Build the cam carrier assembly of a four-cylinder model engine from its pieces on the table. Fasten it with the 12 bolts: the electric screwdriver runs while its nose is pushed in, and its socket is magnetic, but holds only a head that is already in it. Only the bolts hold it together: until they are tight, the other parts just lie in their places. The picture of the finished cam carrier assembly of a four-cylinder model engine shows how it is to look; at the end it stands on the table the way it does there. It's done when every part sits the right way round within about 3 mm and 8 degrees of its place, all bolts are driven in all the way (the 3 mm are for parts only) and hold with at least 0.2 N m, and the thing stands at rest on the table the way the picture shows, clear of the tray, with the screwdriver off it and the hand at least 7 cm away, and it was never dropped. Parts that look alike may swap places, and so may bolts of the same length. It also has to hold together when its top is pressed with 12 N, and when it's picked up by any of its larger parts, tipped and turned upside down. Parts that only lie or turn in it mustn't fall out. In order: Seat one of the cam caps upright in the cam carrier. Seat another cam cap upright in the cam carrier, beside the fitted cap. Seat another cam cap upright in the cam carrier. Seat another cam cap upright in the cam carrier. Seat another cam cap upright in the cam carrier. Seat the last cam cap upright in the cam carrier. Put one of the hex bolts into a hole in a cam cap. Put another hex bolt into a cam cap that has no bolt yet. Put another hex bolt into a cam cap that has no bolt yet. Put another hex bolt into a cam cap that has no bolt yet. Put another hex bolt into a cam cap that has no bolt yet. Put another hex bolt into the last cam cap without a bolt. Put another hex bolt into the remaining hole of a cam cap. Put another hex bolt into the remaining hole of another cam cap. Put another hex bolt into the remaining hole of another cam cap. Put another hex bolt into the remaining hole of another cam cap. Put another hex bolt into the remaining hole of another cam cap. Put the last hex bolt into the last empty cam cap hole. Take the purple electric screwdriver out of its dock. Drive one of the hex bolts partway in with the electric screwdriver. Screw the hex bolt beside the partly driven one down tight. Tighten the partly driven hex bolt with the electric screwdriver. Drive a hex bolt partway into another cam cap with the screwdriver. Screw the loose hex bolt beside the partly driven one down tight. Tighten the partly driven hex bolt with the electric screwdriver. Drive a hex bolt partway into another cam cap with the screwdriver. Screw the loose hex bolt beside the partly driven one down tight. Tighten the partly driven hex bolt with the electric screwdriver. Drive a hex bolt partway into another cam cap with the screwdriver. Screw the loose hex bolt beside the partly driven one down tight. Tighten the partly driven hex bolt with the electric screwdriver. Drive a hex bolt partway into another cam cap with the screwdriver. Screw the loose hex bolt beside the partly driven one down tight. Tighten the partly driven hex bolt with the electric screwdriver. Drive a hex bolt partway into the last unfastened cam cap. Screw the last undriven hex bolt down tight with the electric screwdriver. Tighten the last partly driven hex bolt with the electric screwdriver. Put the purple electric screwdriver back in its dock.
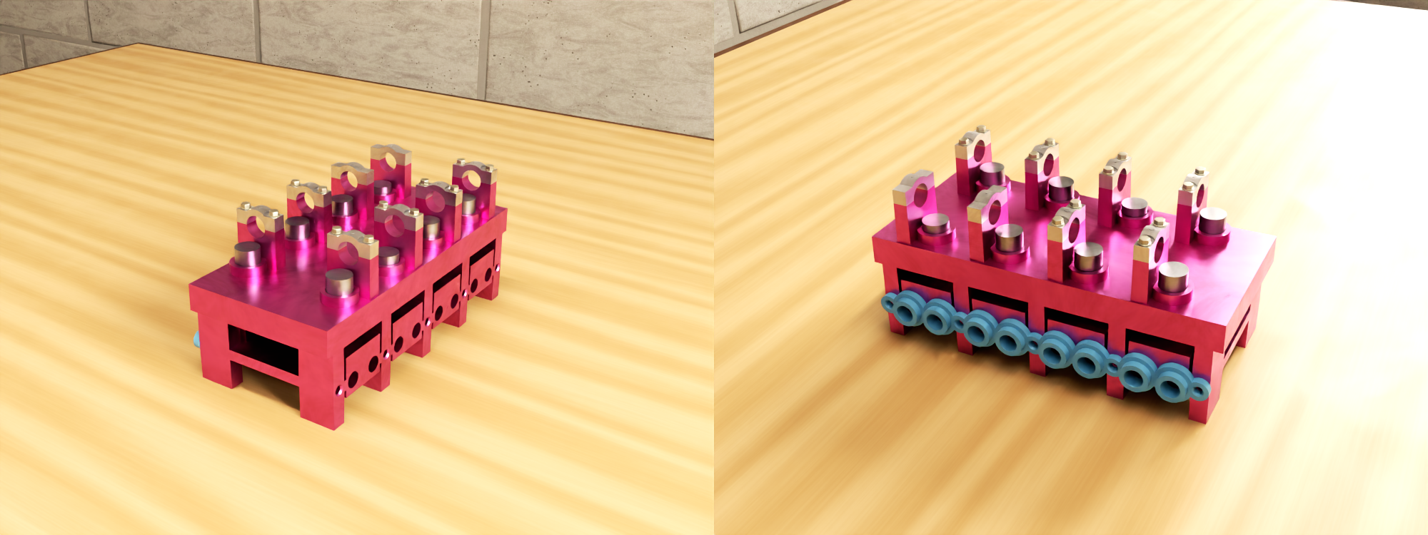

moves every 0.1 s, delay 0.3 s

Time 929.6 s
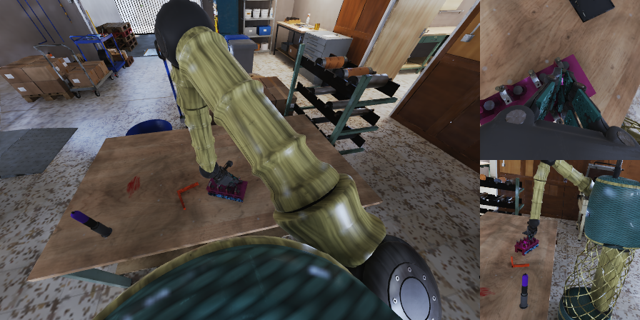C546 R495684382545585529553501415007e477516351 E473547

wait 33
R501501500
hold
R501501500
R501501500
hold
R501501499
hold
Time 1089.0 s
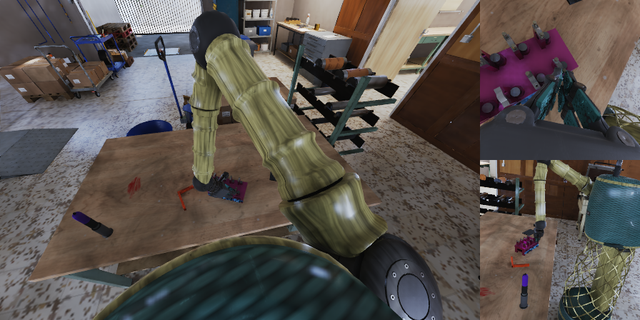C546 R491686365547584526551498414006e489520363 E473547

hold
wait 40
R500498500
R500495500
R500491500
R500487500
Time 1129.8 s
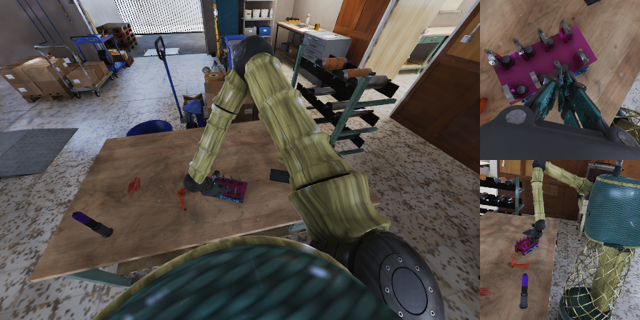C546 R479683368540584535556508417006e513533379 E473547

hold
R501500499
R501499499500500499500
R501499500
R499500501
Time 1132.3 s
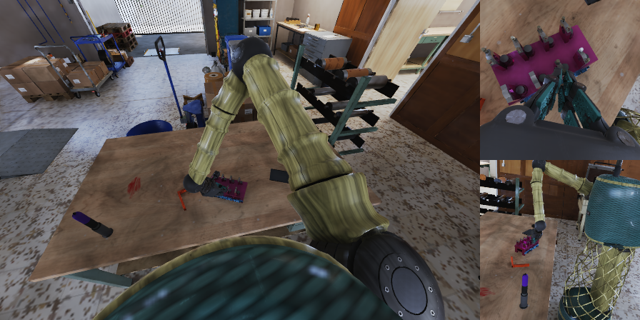C546 R479685368541584535556508417006e511534379 E473547

hold
hold
hold
R500500499
hold
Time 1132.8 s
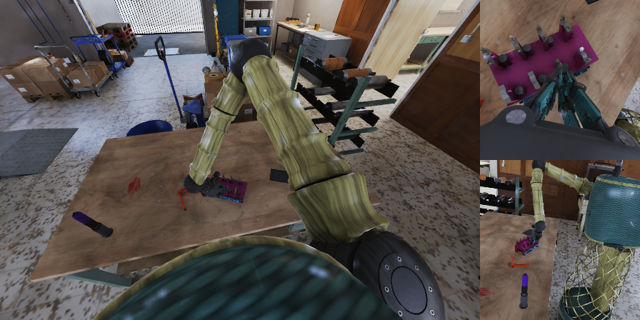C546 R480685368541584535556508417006e511535379 E473547

R500501500
R500501500
hold
hold
R500501500
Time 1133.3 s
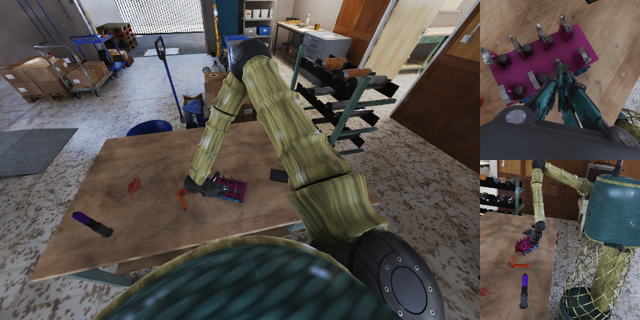C546 R480686368541584536556508417006e511535379 E473547

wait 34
R499501500
R498500501500500501500
hold
R499501501
R499501500
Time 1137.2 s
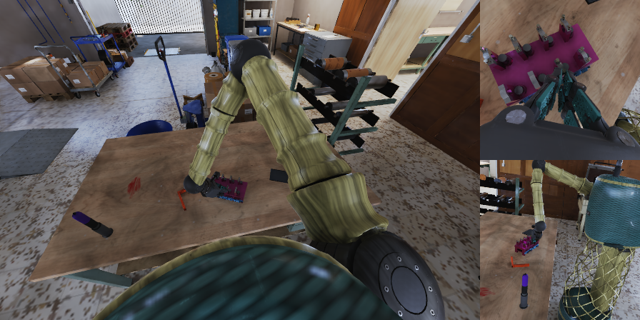C546 R479686368541584536556508417006e511535379 E473547

R499501499
hold
R500501498
hold
R500500498
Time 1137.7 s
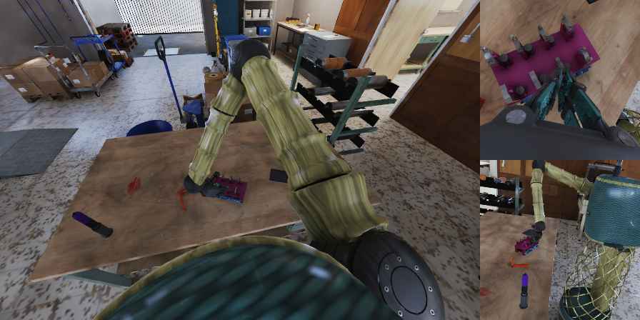C546 R479686368541584536556508417006e510535379 E473547

hold
R500501499
hold
R499501499
hold
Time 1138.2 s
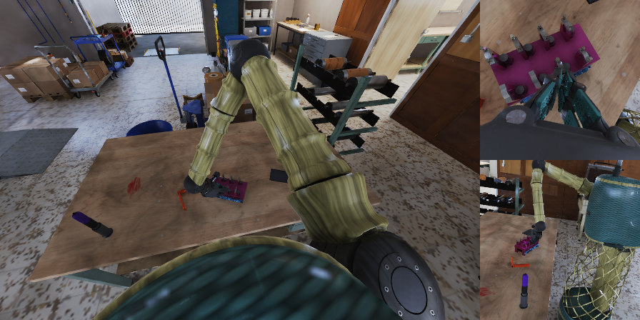C546 R479686368541584536556508418006e510535379 E473547

hold
hold
hold
hold
hold
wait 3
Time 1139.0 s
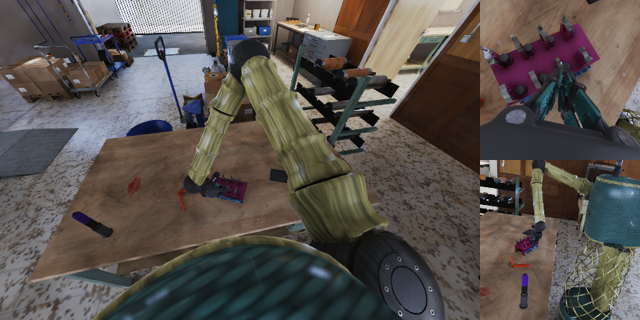C546 R479686368541584536556508417006e510535378 E473547

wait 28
R499501499499500501506
hold
hold
R500500500500500500500
hold
hold
hold
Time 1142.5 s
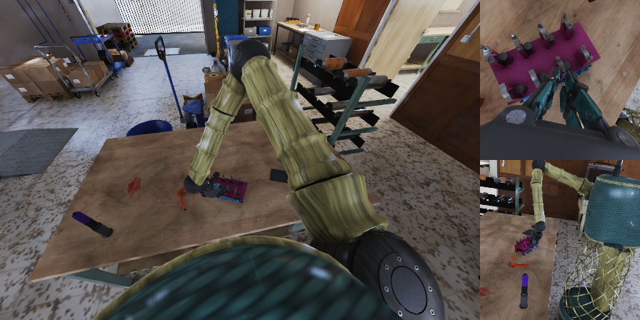C546 R479686368541584536556508417012e511535379 E473547

hold
hold
hold
hold
hold
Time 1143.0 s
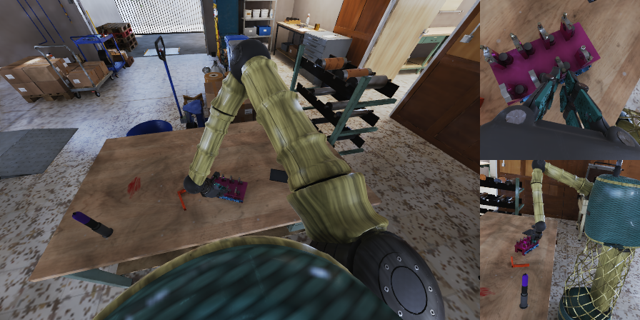C546 R479686368541584536556508418012e511535379 E473547

hold
hold
hold
hold
hold
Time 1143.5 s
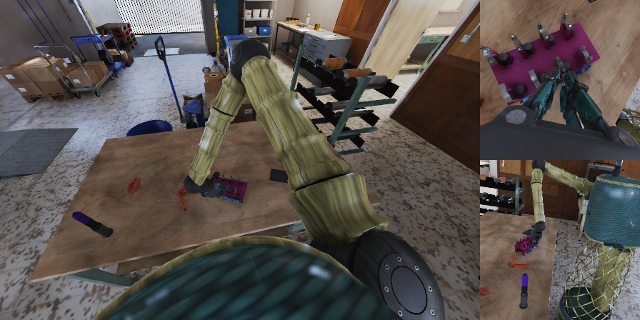C546 R479686368541584536556508418012e511535379 E473547

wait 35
R500498500e503500501
R500496500
R500492500
R500487499
R500482499498500503500e518485500
R500477500495500507500
R502474502490501512540e547470500
R505473503485502517540e553458493
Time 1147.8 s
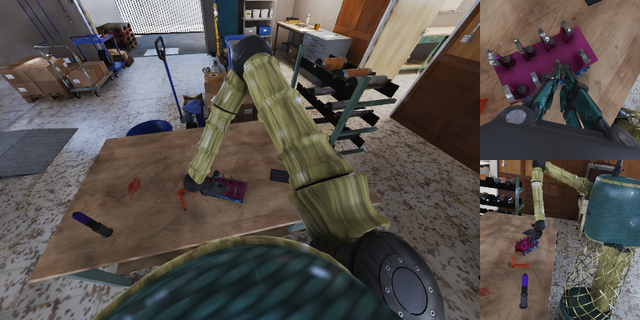C546 R479682368540584535556508418012e515531378 E473547

R505474503482502520540e556456489
R504476502482501520527e559465489
R503481502485500517500e550479492
R502488503489500513500e539490496
R500494502494500507500
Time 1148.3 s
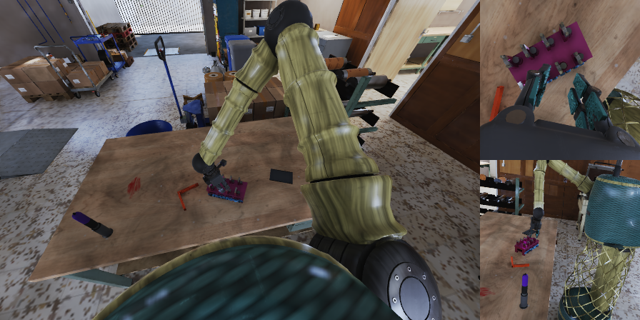C546 R480669369516598514553503415057e542512375 E473547

R500498500497501503500
hold
R500500500500500500500
R500500500
hold
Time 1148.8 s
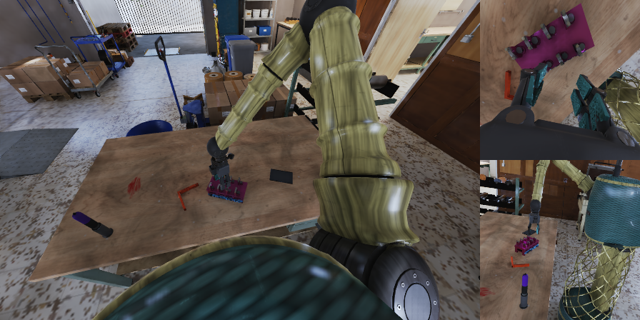C546 R481664370499600500552500414056e554510374 E473547

hold
B500500499
R502500500 B500500493
R508500501500502500500 B500500484
R517499502500503500500 B500500473
R522499503500504500500 B500500462
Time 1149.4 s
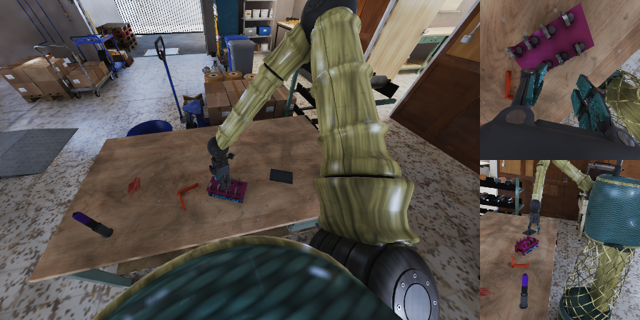C546 R481664370499600500552500415056e554510374 E473547

R524499503500505500500e523499497 B500500453
R524500503500505500500 B500500445
R522500502500504500500 B500500437
R520499501500504500500 B500500430
R518499500500503500500 B500500425
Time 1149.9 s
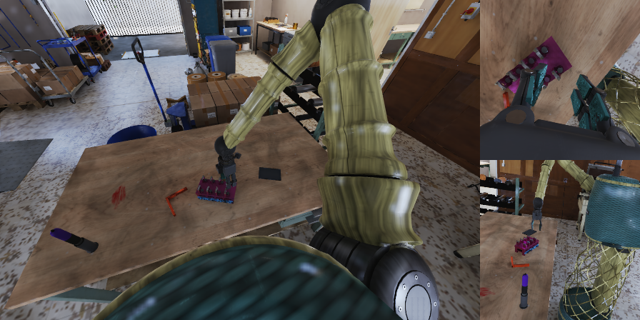C546 R491664371500600500546500411056e567508371 E473547

R515500500500502500500 B500500422
R511500500500502500500 B500500420
R507500500 B501500419
R504499500501501499500 B501500418
Re502500500 B500500420
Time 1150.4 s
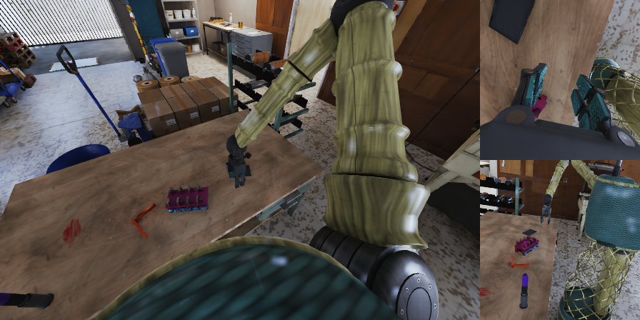C546 R501664372499600499541500409056e575507369 E473547

R497499499500500500500 B500500426
R492500498500499500500 B500500431
R488500499500498500500 B500500436
R486500499500497500500 B500500443
R484499499500497500500 B500500453
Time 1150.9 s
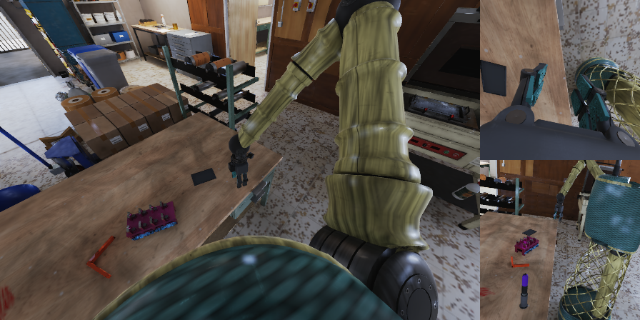C546 R501664372499600500540500408056e574508369 E473547

R481500498500497500500 B500500462
R478500498500496500500 B500500472
R476500497500496499500e480503504 B500500482
R475499496500495500500 B500500492
R476500496500495500500 B494500498
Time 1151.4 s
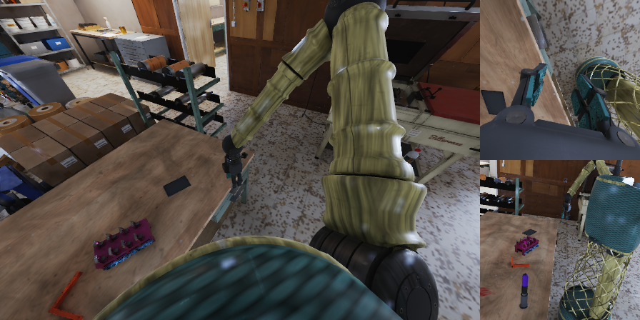C546 R493664371499600500545500411056e564508372 E473547

R480500497500496500500 B482500500
R488499496 B470500502
R495496495501499501500 B459500502
R498497496 B450500502
R499500499 B442500502
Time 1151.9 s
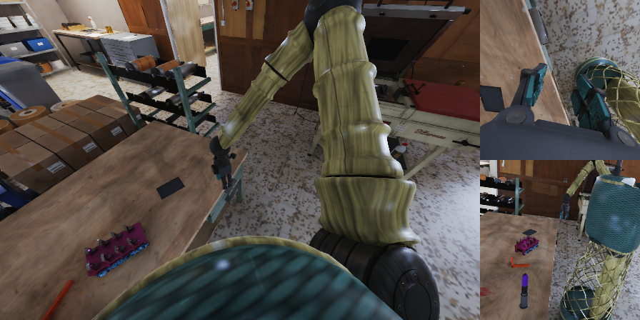C547 R482664369500600499552499414056e555509371 E473547

B437500502
R501499499 B435500501
B437500500
R501500501 B439500500
B447500500
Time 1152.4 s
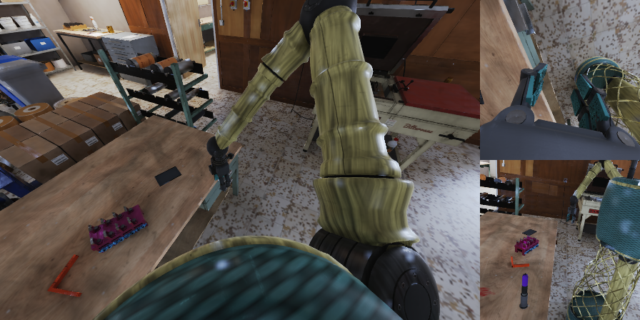C546 R481664370499600500552500415056e552509374 E473547

B455500500
B466500500
B479500500
B491500501
R497502502 B498500504
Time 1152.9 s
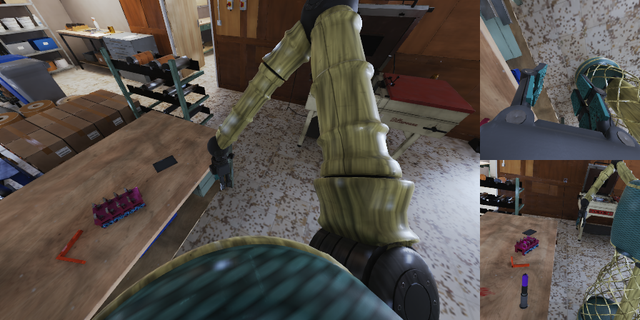C546 R481663370499600500552500415056e553509373 E473547

R493501500500499499500e497503502 B500500512
R488500497500498499500 B501500521
R483499495500497500500 B501500530
R479500495500496500500 B501500538
R478501495500496500500 B500500547
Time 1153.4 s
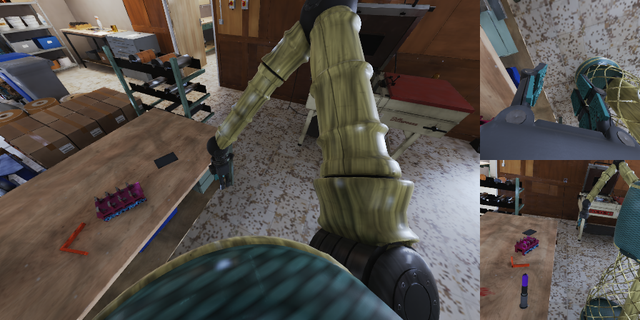C546 R478664369500600500553500415056e551510374 E473547

R479500495500496500500 B500500554
R481499494500496500500 B500500560
R483499494500497500500e488503501 B500500567
R484500495500497500500 B500500572
R486500496500497500500 B500500576
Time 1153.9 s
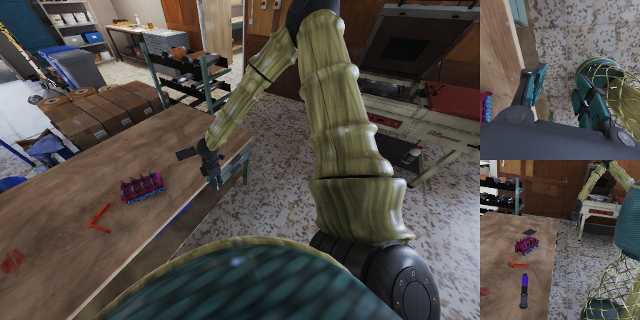C546 R469664367500600500559500419056e538511375 E473547

R488500496 B500500580
R490499496500498500500 B500500582
R492499497 B500500583
R495500498 B500500584
R497500498501499501500 B500500584
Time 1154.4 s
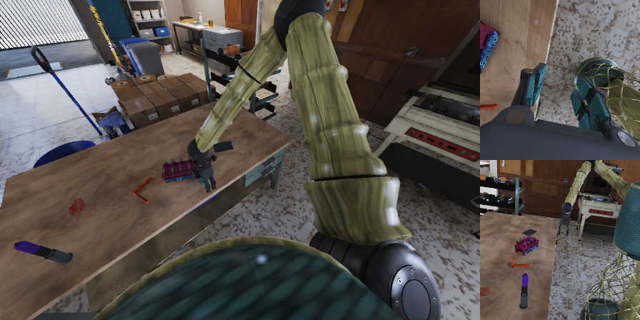C546 R462664365500600499562499422056e531512375 E473547

R500500499 B500500581
R503499501500501500500 B500500578
R505499502 B500500575
R507500502500501500500 B500500571
R508500502500501500500e509500501 B500500566
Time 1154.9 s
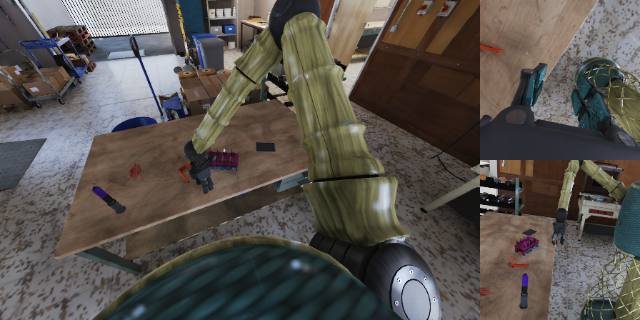C546 R460664364500600500564500423056e531512375 E473547

R509499502500502500500 B500500560
R512499503500503500500 B500500553
R515499504500503500500 B500500546
R517500504500503500500e516498501 B500500538
R518500504500503500500 B500500530
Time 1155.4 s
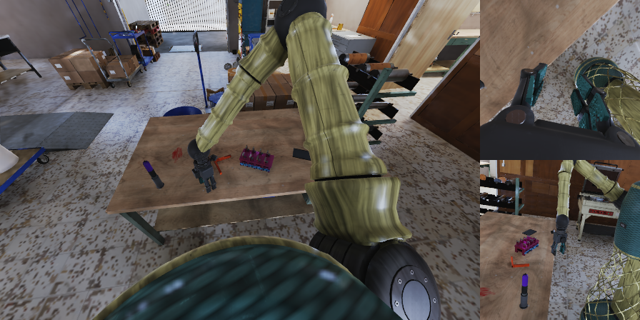C546 R464664366500600500561500421056e537511375 E473547

R519500505500504500500 B500500521
R520500505500504500500 B500500512
R521500504500504500500e519498499
R519499504500504500500
R515500503500503500500
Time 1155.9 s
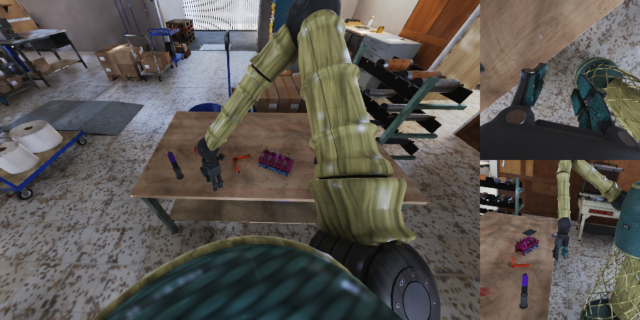C546 R474664368500600500556500417056e547510374 E473547

R508500501
R503500500
hold
hold
hold
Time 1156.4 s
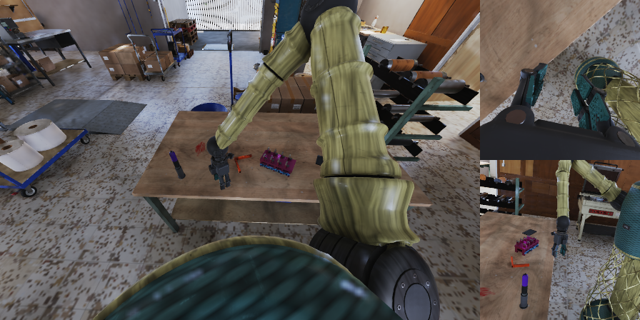C546 R481664370499600499552500415056e553509374 E473547

hold
hold
hold
hold
hold
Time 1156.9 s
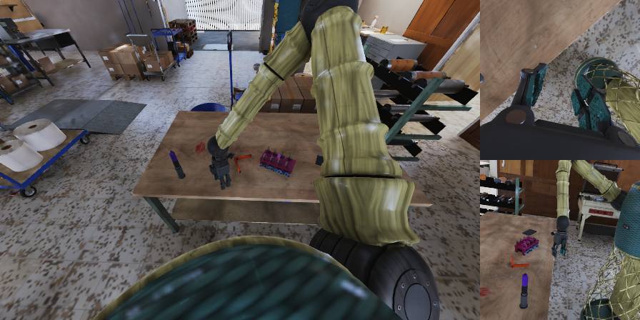C546 R481664370500600500552500415056e553509374 E473547

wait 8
R496498501500501500500
R491496504500503500500
R483491509500505500500
R476487514500507500500
R468482519500510500500e489500500
R461479524500512500500
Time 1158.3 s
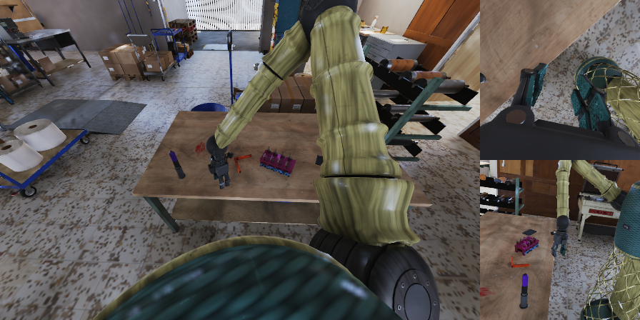C546 R479662371500600499550500413056e552509374 E473547

R456477526500513500500
R456477526500514500500e478501499
R455476526501514500500
R456477526501513500500e475502499
R455480525500513500500
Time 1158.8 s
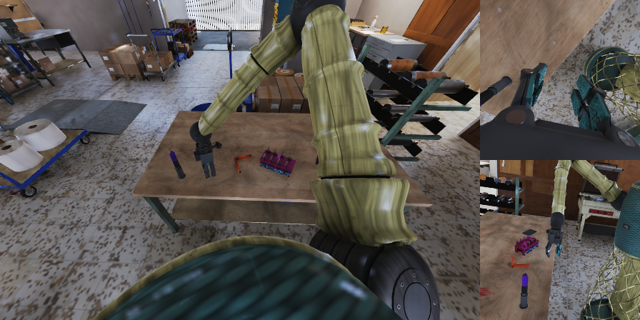C546 R459652383500600499531499405056e542509373 E473547

R454485525500514501500
R454491526501513501500
R453495526501513500500e463516500
R452500527500513500500
R453503528501513500500
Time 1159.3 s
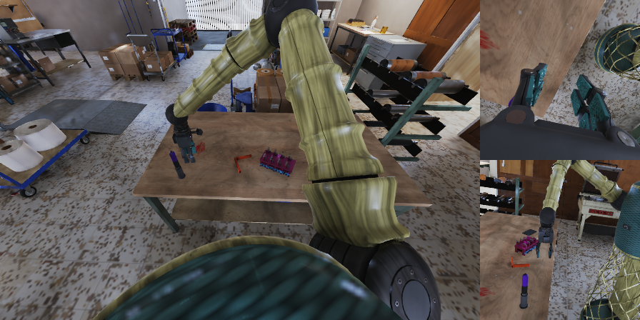C546 R435642397500600499506499400056e526512373 E473547

R459505525501512500500
R466506519501510501500
R476504514501507501500e480517500
R485502510501505501500
R493502506
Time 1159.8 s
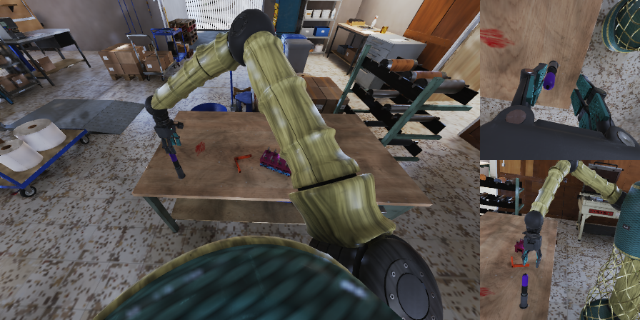C546 R412642411501600499483499402056e506524372 E473547

hold
hold
R500499499
hold
hold
